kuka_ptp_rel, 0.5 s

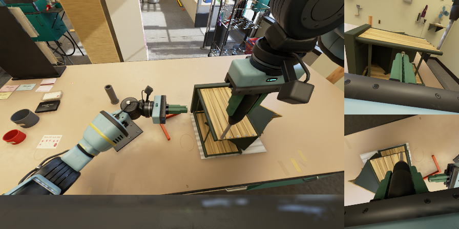R joints 132 44 -85 122 109 -97 74, 385 -165 327, 1 0 -100, -11 99 0, 36. L joints 60 18 -45 82 -58 52 -81, 514 -49 174, -1 -100 0, -100 1 0, 2. Torso joints 431. Base. Head 0 52. Camera 176 0 573, 62 0 -79, 0 -100 0

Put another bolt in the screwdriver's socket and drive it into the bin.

R: PTP_REL {A1 1.29, A2 -0.39, A3 1.18, A4 -1.21, A5 1.78, A6 -1.46, A7 -0.26}
R: GRIP(25.9)
L: PTP_REL {A1 -0.09, A2 0.10, A3 0.00, A4 0.24, A5 -0.03, A6 -0.08, A7 0.05}
L: GRIP(0.0)
